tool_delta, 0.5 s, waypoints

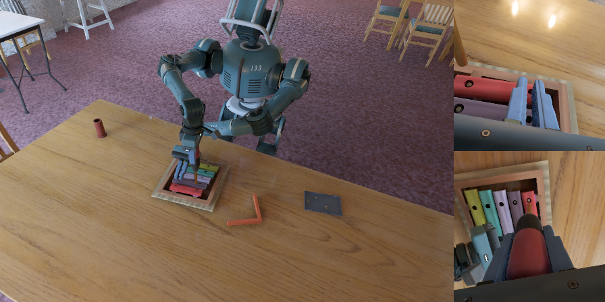R -96 727 766, -1 100 1, -18 1 -98, 35. L -168 877 805, -27 49 -83, -95 -2 30, 8. Base. Camera 1718, 2 67 74, 100 -3 0

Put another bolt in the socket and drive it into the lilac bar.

R501500498500500500465 L483320446496444460501
